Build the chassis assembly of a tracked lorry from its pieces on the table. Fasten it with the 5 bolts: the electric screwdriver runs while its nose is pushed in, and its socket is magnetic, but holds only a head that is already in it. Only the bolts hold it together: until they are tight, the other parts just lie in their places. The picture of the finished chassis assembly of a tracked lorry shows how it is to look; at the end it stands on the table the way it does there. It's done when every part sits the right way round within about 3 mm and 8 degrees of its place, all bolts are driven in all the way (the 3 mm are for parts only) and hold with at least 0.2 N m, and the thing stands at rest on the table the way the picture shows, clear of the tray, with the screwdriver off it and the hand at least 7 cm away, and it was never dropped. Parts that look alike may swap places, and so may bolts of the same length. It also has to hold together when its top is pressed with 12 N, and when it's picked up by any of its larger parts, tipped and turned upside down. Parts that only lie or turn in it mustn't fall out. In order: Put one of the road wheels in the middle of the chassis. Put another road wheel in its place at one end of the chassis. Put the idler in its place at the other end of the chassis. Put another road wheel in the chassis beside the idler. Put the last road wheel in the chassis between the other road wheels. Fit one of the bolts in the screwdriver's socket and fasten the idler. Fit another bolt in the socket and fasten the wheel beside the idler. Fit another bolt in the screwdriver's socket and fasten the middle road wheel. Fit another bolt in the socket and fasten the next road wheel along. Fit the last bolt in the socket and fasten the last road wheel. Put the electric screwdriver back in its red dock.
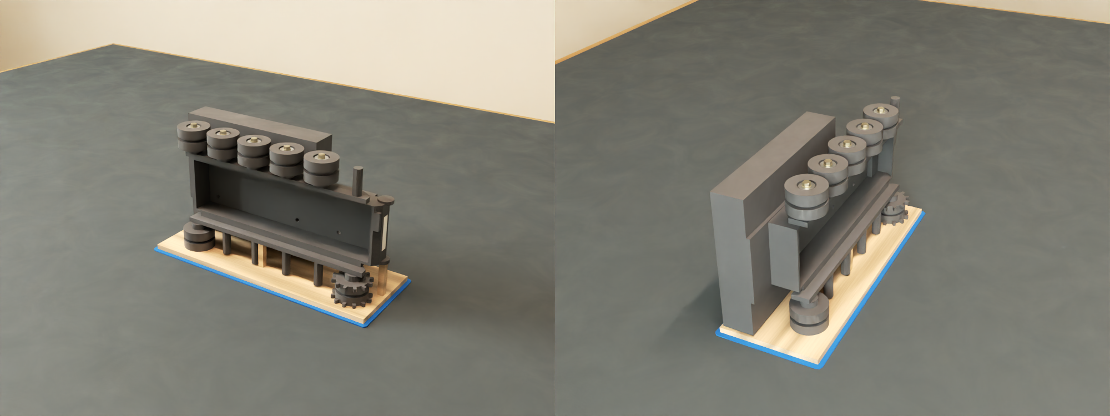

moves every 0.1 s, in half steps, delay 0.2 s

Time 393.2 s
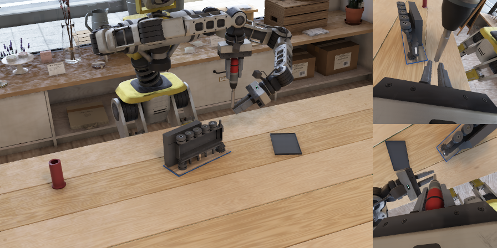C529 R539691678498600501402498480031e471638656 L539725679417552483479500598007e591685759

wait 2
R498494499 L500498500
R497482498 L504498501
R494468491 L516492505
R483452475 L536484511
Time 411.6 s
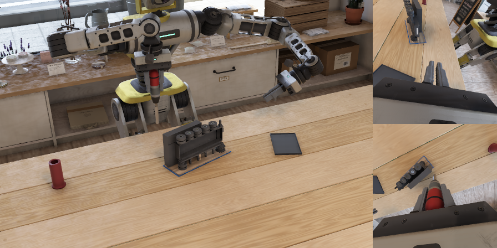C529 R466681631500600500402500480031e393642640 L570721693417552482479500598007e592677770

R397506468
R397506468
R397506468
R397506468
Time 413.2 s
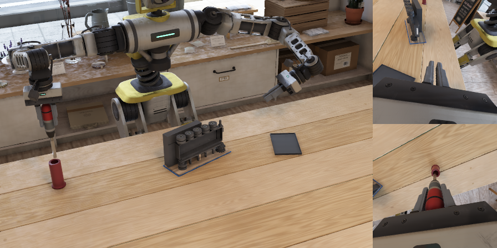C529 R387700607500600501402500480031e356662670 L570721693417552482479500598007e592677770

R502572501
R500556500
R500540500
R500524500
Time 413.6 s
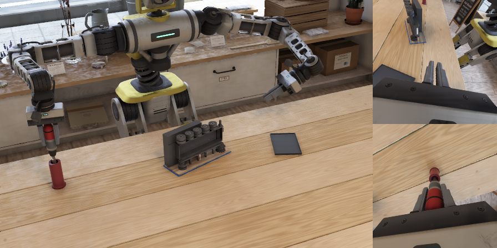C529 R387716607499600501402499480031e355663671 L570721693417552482479500598007e592677770

R502514501
hold
R500500500
hold
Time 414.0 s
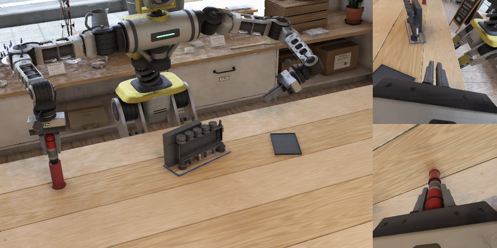C529 R387721607499600500402500480031e355663671 L570721693417552482479500598007e592677770

R500500500
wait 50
R500500500500500500523
hold
hold
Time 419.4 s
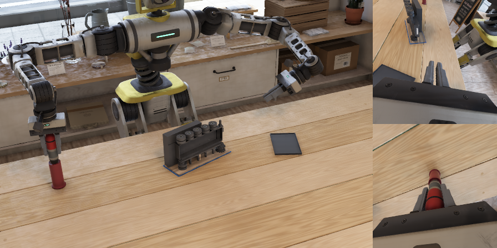C529 R387722607499600500402500480049e355663671 L570721693417552482479500598007e592677770

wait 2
R500498500
R500492500
R500474500
R500454500
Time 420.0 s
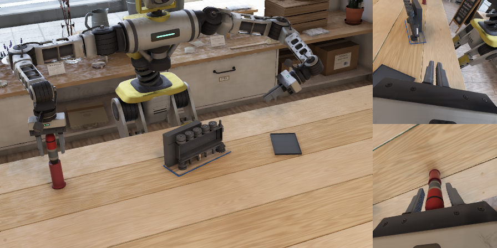C529 R387721607499600500402500480054e355663671 L570721693417552482479500598007e592677770

R500436500
R499426502
R499428502
R500440500
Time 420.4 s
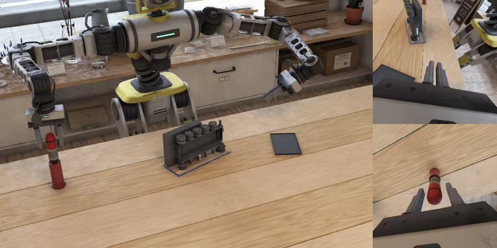C529 R387710607500600500402500480054e355662671 L570721693417552482479500598007e592677770

R500462500
R500482500
hold
hold
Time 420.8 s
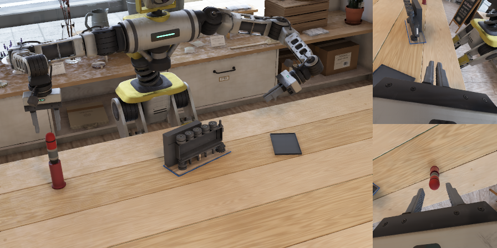C529 R387699607500600500402500480054e356662669 L570721693417552482479500598007e592677770

hold
hold
hold
hold
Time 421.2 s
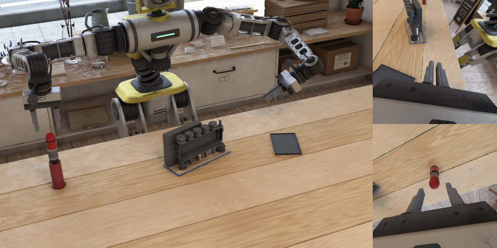C529 R387699607500600500402500480054e356662669 L570721693417552482479500598007e592677770

hold
hold
hold
hold
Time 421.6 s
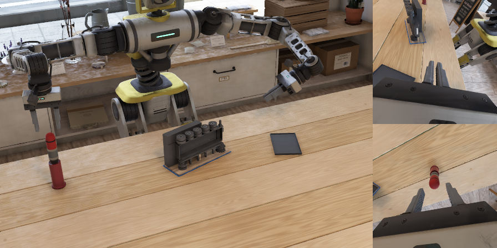C529 R387699607499600500402500480054e356662669 L570721693417552482479500598007e592677770

done
